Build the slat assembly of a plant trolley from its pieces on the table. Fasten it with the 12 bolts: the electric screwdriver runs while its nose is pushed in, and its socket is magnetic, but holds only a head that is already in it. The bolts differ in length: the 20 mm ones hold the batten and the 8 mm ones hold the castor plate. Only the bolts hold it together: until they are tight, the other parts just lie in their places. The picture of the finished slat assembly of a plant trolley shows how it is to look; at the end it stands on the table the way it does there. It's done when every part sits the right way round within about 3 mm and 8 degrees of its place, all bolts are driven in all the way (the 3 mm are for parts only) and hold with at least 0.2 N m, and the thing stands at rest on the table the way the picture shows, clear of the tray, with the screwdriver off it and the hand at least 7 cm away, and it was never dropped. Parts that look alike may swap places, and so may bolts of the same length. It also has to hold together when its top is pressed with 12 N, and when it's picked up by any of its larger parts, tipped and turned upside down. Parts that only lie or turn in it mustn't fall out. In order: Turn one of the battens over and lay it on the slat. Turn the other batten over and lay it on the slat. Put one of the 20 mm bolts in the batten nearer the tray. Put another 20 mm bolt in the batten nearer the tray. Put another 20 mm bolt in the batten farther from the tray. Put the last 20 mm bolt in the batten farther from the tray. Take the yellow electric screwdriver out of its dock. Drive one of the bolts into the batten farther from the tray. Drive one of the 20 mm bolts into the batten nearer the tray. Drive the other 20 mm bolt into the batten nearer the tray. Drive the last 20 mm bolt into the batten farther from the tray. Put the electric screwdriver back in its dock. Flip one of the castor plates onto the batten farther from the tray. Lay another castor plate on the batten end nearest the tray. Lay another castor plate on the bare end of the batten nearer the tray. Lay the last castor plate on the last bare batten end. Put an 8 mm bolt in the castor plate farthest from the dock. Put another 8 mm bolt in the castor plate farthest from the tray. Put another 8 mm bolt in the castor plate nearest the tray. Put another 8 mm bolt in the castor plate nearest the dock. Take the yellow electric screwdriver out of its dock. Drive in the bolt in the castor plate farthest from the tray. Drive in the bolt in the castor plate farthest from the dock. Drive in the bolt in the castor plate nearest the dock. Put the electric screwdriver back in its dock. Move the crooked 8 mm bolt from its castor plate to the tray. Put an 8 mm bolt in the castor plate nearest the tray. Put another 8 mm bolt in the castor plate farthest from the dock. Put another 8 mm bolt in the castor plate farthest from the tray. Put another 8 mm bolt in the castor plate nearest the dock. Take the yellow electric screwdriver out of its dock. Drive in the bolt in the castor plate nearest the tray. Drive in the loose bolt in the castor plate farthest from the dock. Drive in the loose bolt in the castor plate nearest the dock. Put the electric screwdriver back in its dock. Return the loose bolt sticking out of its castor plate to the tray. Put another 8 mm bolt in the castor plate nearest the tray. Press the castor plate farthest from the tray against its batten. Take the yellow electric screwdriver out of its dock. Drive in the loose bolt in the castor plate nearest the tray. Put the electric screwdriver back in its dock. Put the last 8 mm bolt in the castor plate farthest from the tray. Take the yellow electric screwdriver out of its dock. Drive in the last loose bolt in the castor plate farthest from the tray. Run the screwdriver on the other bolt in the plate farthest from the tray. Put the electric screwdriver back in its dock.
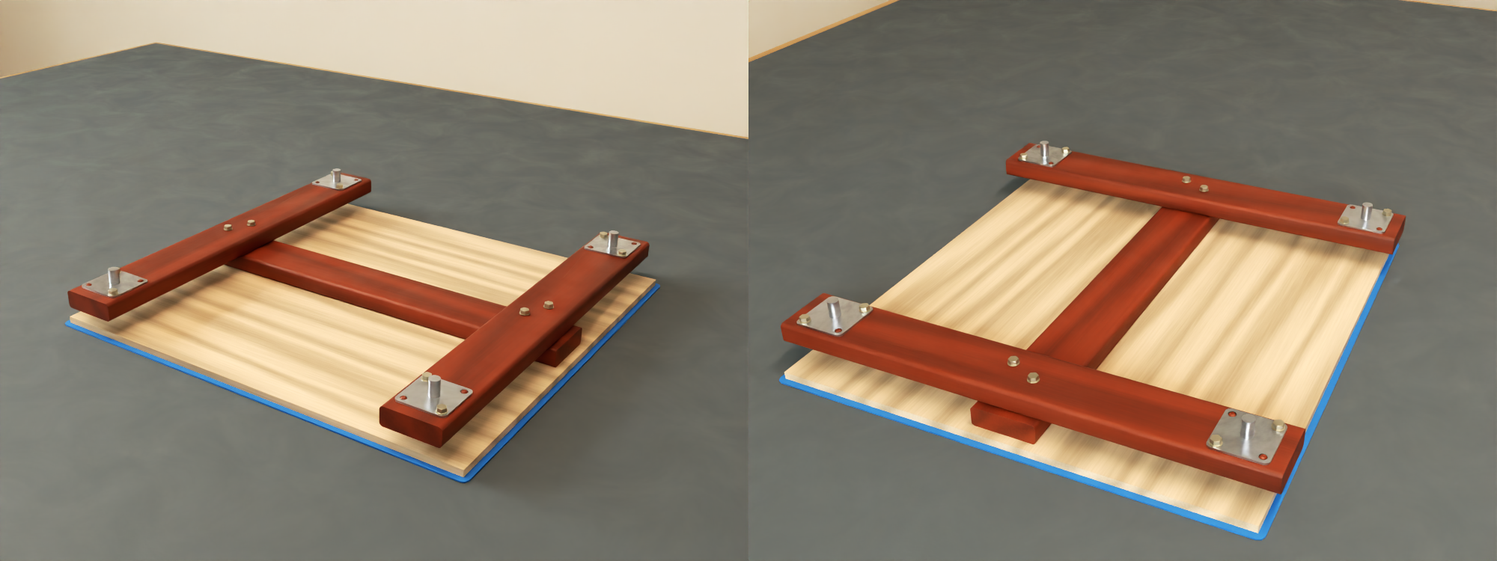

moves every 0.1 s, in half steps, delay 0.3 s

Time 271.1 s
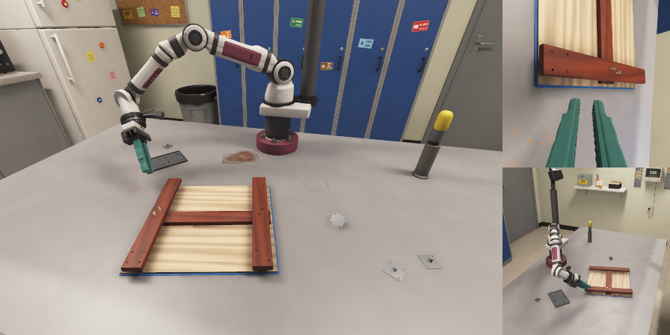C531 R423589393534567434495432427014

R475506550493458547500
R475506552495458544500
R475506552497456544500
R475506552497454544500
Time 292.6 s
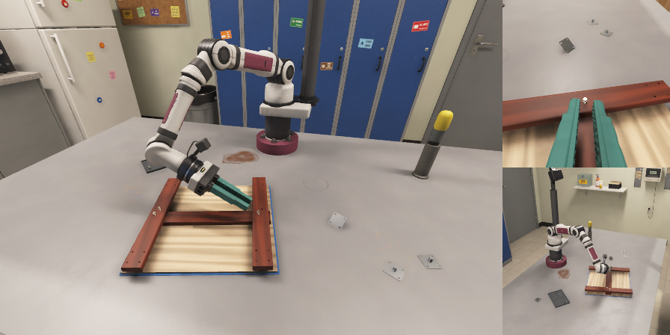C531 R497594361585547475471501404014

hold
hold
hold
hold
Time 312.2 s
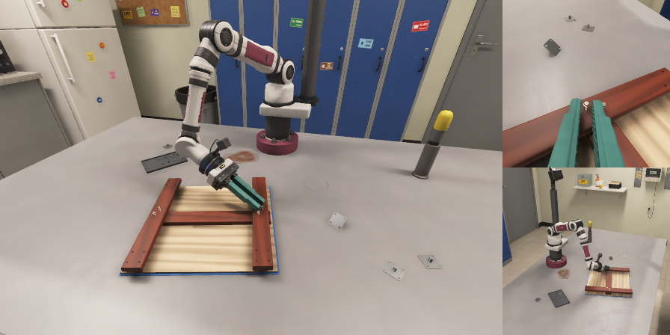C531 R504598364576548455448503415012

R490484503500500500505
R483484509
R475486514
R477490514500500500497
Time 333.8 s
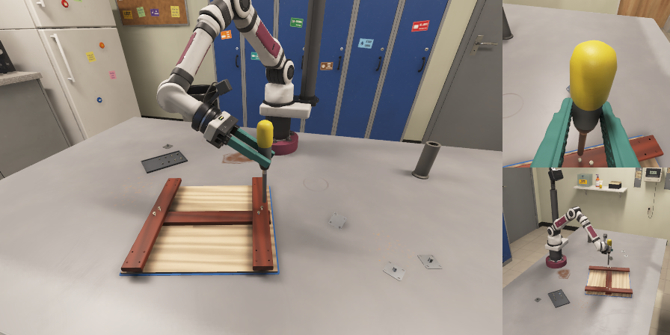C531 R509564362583550476471501404030

R496510500
R498508500
R500506500
R500506500
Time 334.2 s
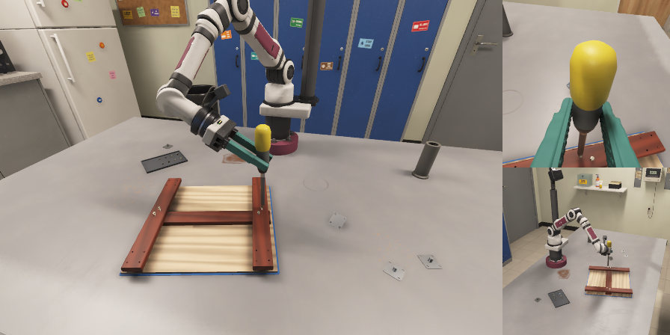C531 R508567363583550476471501404030

R500506500
R500508500
R502508500
R502508500
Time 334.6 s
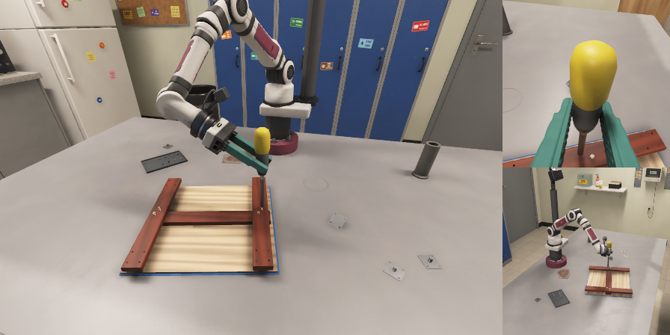C531 R508568363583550476471501404030

R500508500
hold
hold
hold
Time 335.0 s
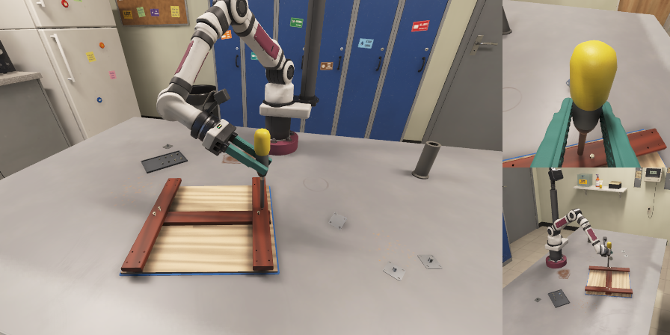C531 R508569362583551476471501404030

R500506502
hold
hold
R502506500500500502500
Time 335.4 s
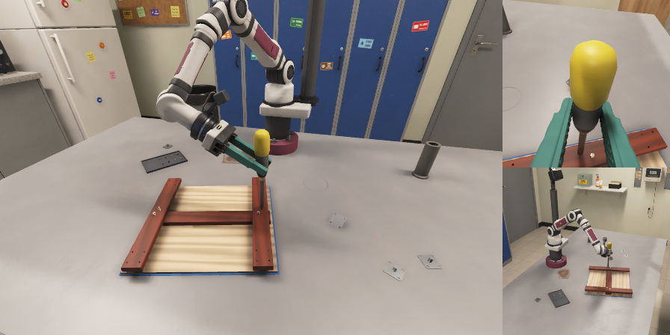C531 R508569362583550476471501404030

hold
hold
R500506500
hold
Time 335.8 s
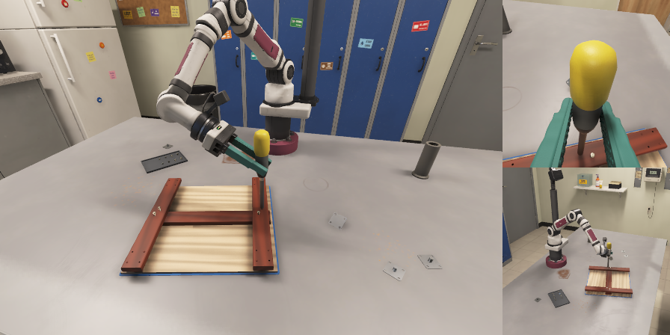C531 R508569363583551475471501404030

hold
R502504500
R502506500
hold
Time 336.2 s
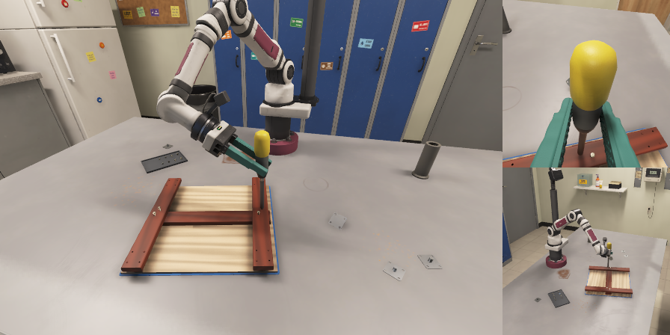C531 R508570362583550475471501404030

hold
hold
hold
hold
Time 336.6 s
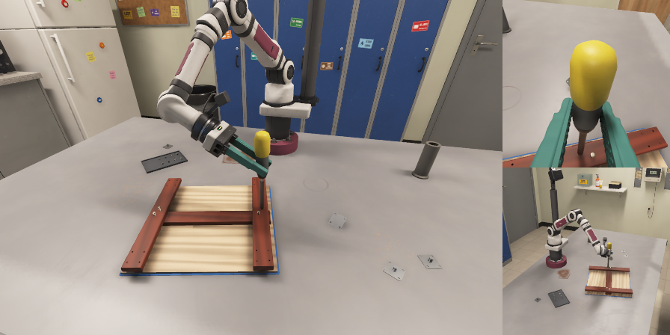C531 R508570362583551475471501404030

R500506500
hold
hold
hold
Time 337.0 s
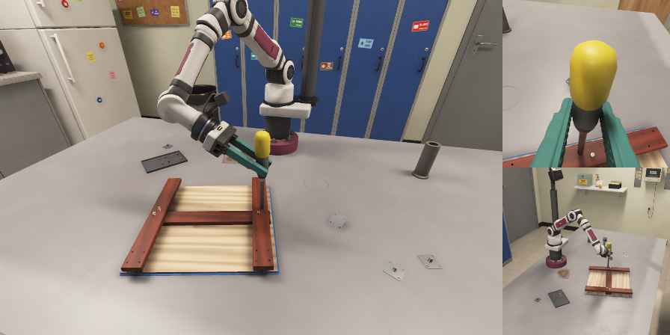C531 R508570362583551475471501404030

R500506502
hold
hold
hold
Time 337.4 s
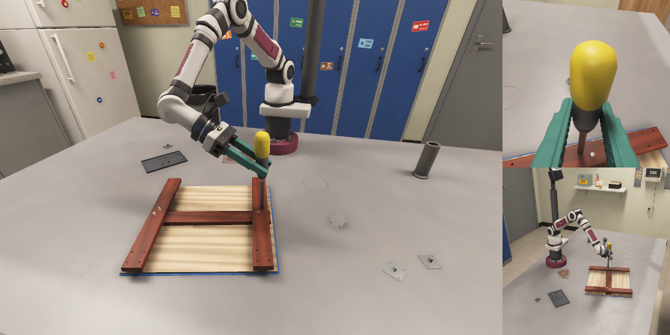C531 R508570362583551475471501404030

hold
R502506500
hold
hold
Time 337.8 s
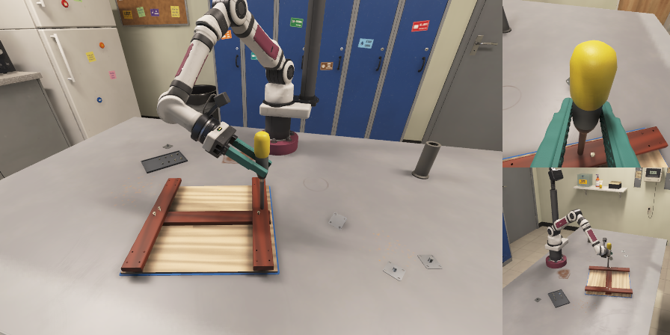C531 R508570363583550475471501404030

R500506500
hold
hold
hold
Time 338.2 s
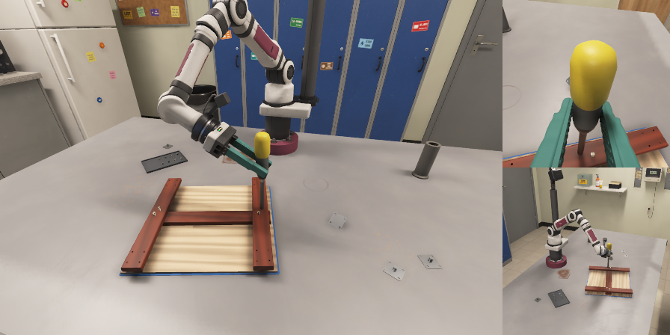C531 R508570362583551475471501404030

hold
hold
hold
R502506502
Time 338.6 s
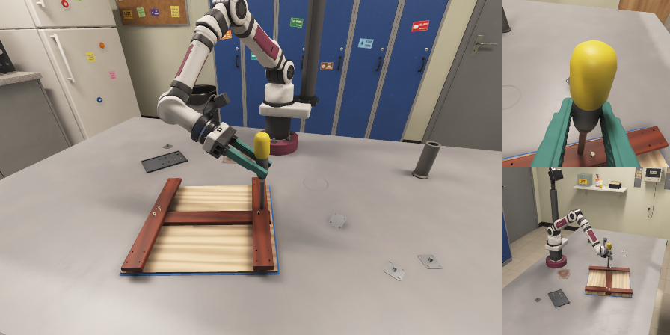C531 R508570362583551475471501404030

hold
hold
R500506500
R500506498
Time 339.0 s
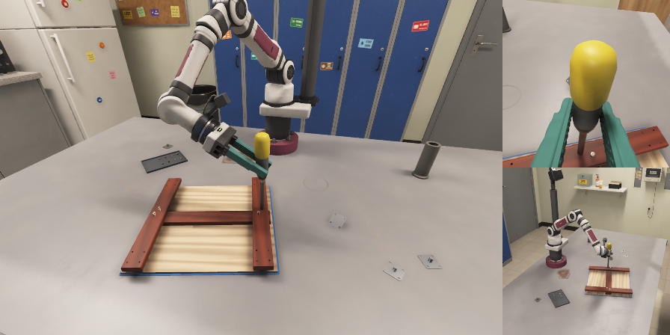C531 R508571363583551475471500404030

hold
hold
hold
hold
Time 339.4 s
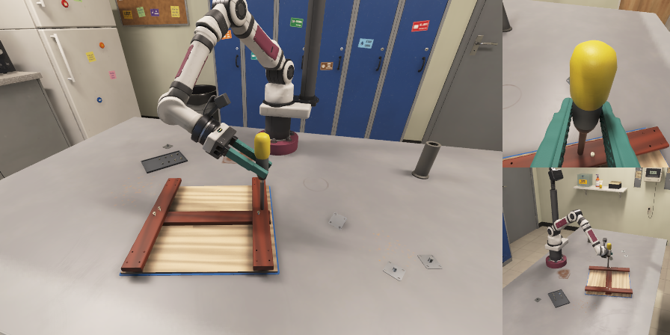C531 R508571362583551476471501404030

hold
hold
hold
hold
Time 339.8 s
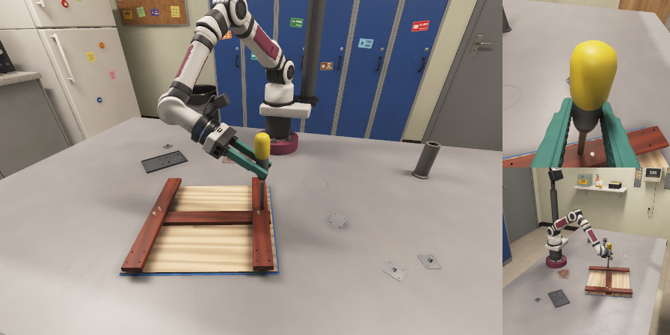C531 R508571362583551476471501404030

hold
hold
hold
R500502500
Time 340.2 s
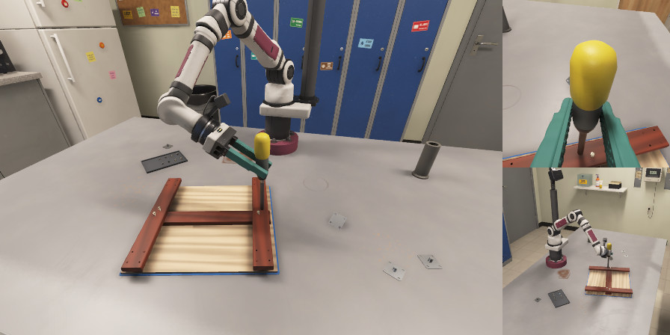C531 R508571362583551476471501404030

R500500500
R500492500
R496484498
R484476497500506500500
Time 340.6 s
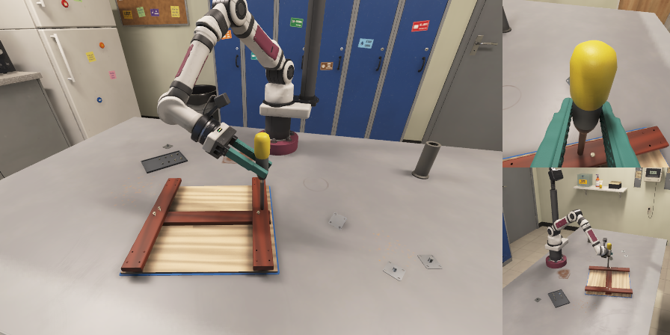C531 R508570362583551476471501404030

R466470496500510500500
R446468496500516500500
R431470495498522500500
R413474492500530500500
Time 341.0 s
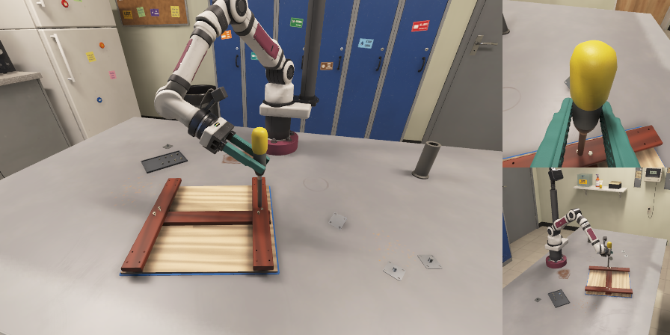C531 R505566362582551472467501405030

R397480491500534500500
R387484492500536500500
R381488490500536500500
R379494490500538500500
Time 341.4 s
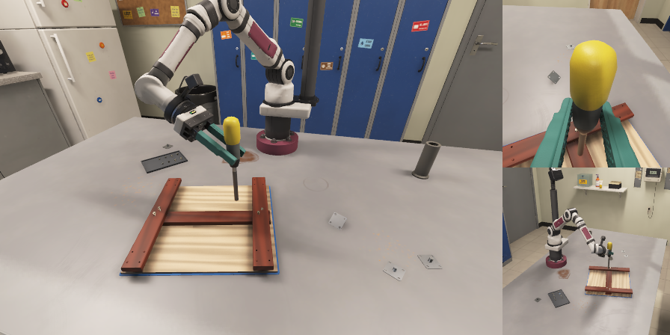C531 R487561361575551457449501414030

R383502492498538500500
R393506493498534502500
R405508494500530502500
R426510497500524500500
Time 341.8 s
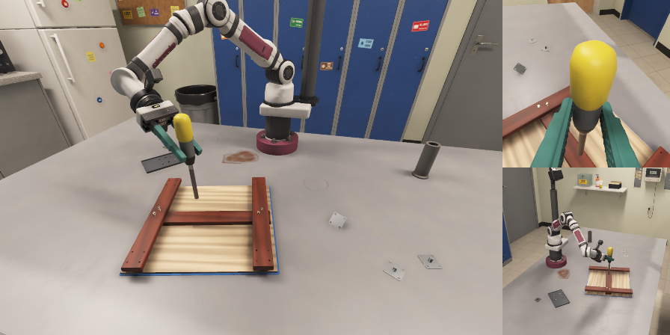C531 R464559359563550441431501428030

R446512500498518500500
R468514500498512502500
R486512501500506500500
R496508500
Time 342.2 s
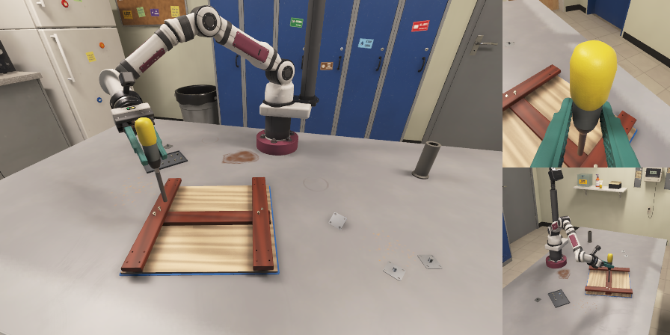C531 R445561359550550429418501443030

R498502500
hold
hold
hold
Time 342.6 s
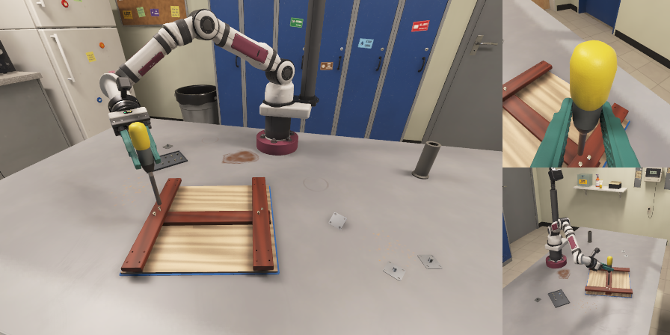C531 R443563359548550428416501445030

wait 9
R498502500
R496506504
R494508506
R494508506
R494508506
R494508506
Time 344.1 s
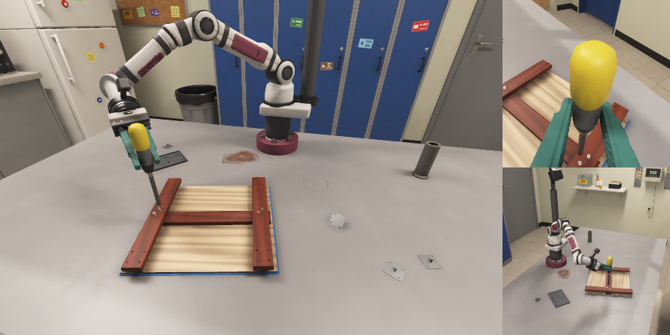C531 R443564359548550428416501445030

R496508506
R496508504
R498508500
R500508500
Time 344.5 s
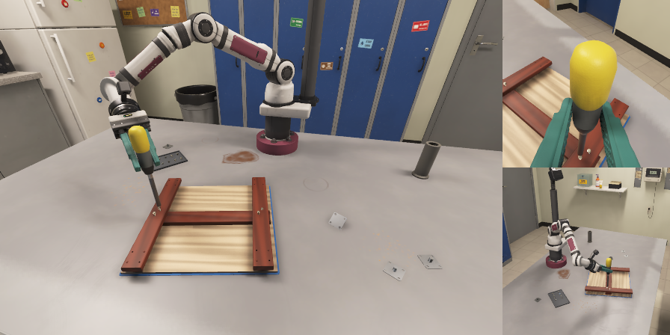C531 R442566360548550428416501445030

R500506500
R500508500
R502510500
R502510500
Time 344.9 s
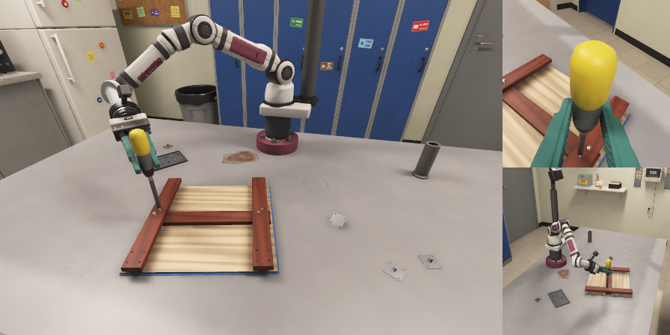C531 R441568361548550428416501445030

R502510500
R502510500
R500510500
hold
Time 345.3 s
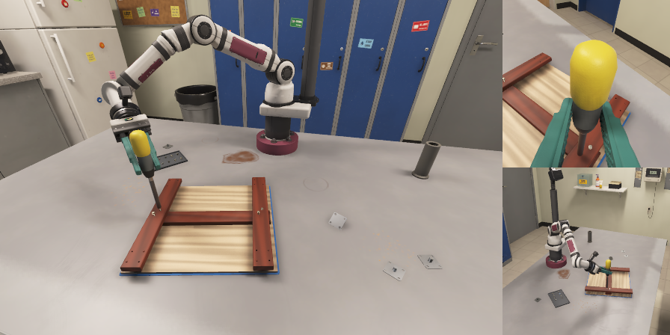C531 R441568361548550428416501445030

R502508498
hold
hold
hold
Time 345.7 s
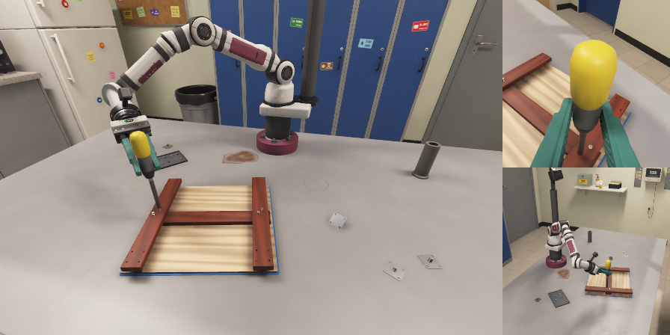C531 R441569361548550428416501445030

hold
hold
R504510500
hold
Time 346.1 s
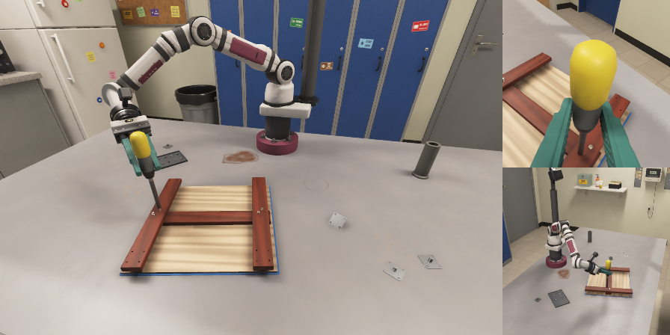C531 R441569361548550428416501445030

hold
hold
hold
hold
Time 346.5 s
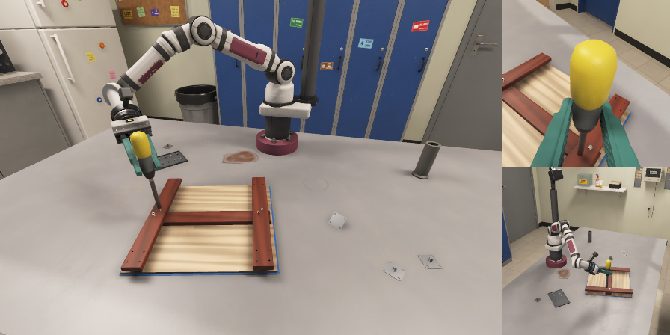C531 R442569361548550427416501445030

hold
hold
hold
R502510498
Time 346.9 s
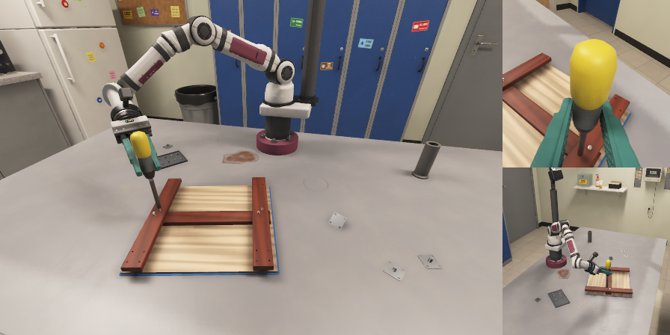C531 R442569361548550427416501445030

hold
hold
hold
hold
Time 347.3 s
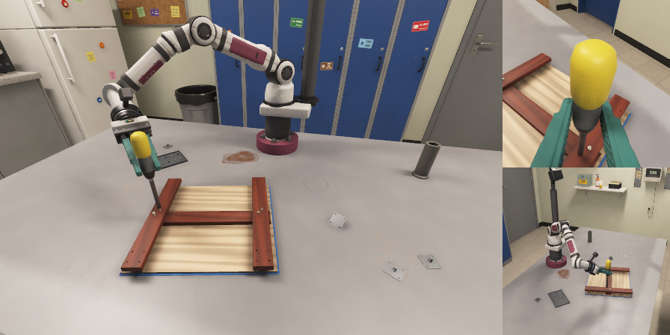C531 R442569361548550428416501445030

R502512500
R500500502
hold
hold
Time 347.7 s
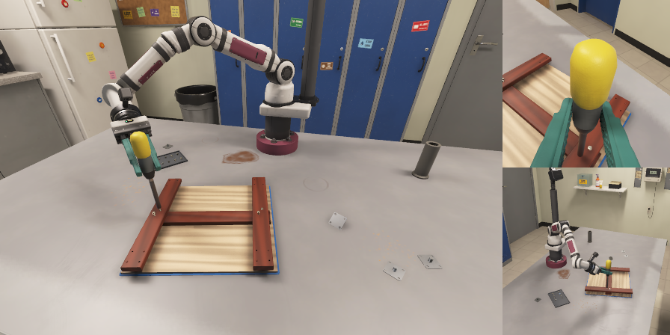C531 R442569361548550428416501445030

hold
hold
hold
hold
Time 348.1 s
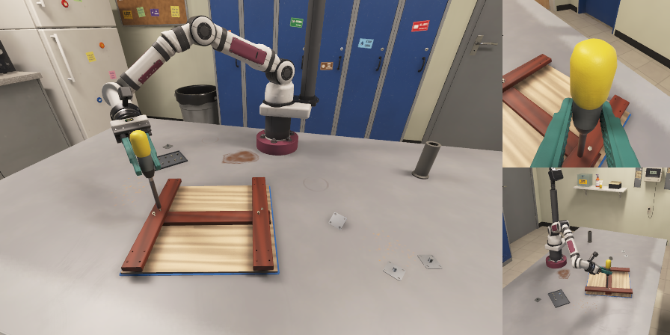C531 R442568361548549427416501445030

R500506502
R500508502
R500510502
R500512500
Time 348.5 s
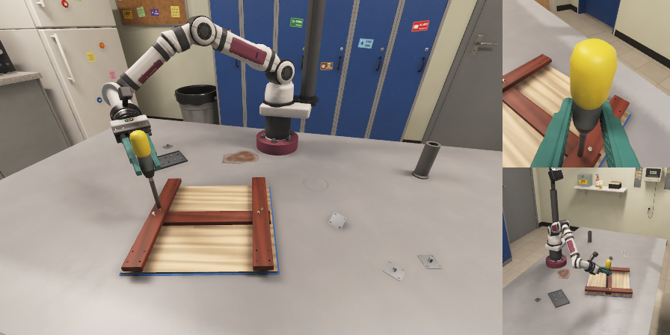C531 R442568361548549427416501445030

R498512498
R496510498
R494510498
R496510500
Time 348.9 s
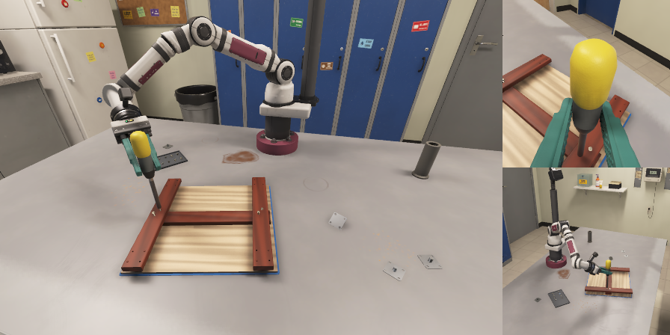C531 R442569361548549427416501445030

R498510500
R502508502
R504508504
R506508506
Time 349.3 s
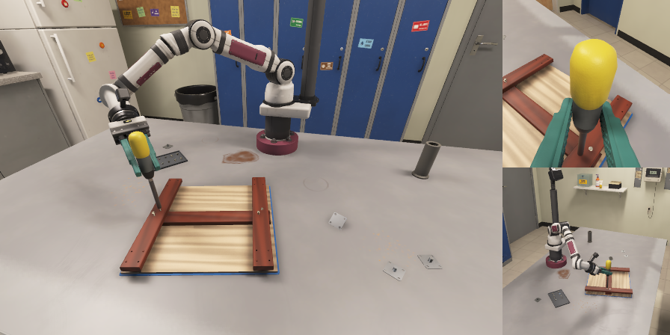C531 R441569361549549428417502444029

R504508504
R500508500
hold
R500508500
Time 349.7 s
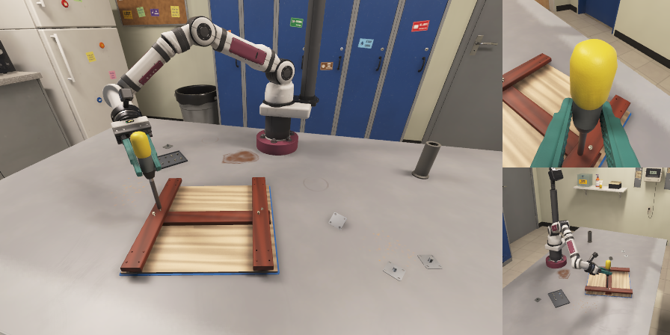C531 R442569361548549427416500445029

R500508500
hold
hold
R500510500
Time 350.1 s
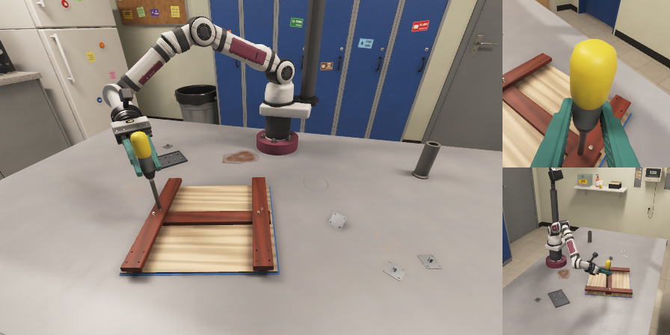C531 R442569361548549427416501445029

hold
hold
hold
hold
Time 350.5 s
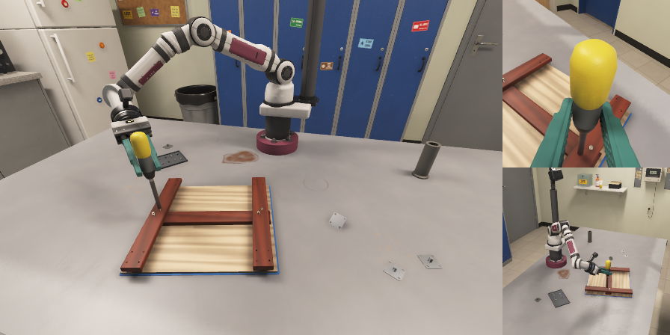C531 R442569361548549427416501445029

hold
R500512500
hold
hold
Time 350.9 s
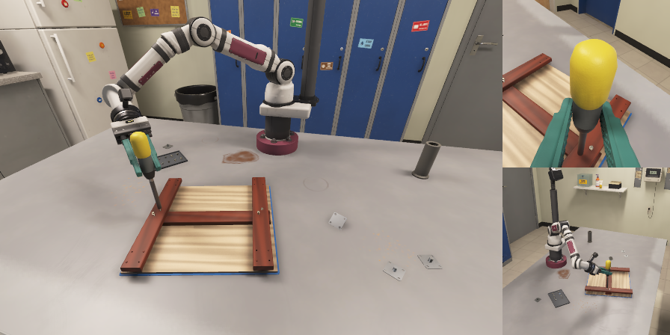C531 R442569361548549427416501445029

hold
hold
R500514500
hold
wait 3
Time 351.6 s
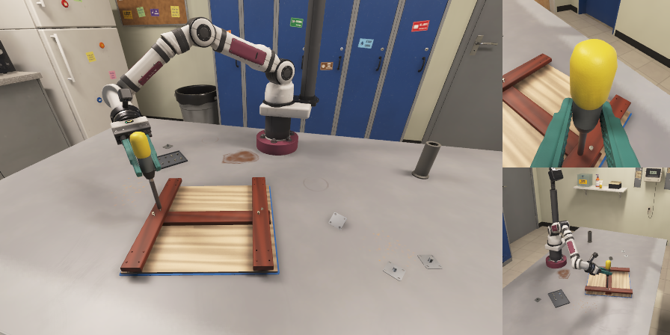C531 R441569361548549427416501445029

R500516500
hold
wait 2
R502514502
hold
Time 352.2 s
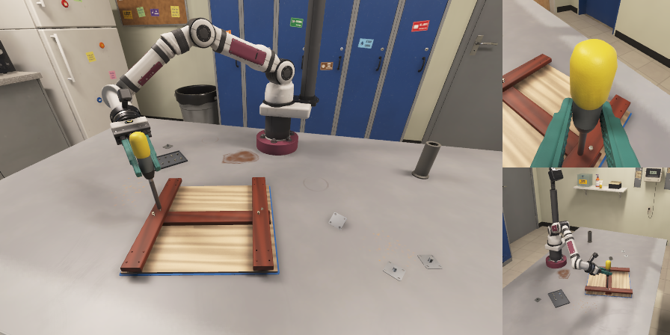C531 R441569361549549427416502445029

R502516500
hold
hold
hold
hold
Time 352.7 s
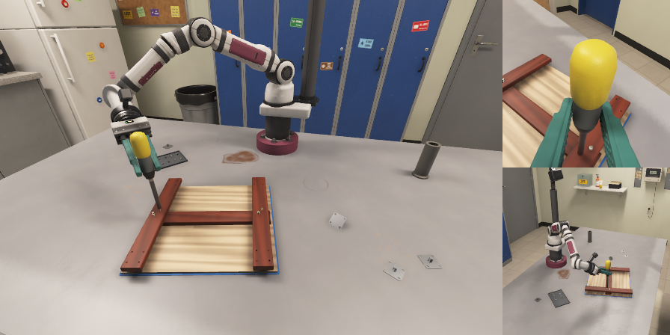C531 R441569361548549427416501445029

R500518500
hold
R500500500500500500500
R500500500502500502500
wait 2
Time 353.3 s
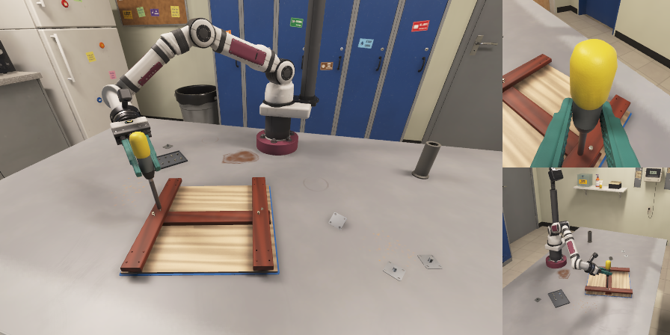C531 R441569361549548427416502445029

hold
hold
hold
R500504502502500504500
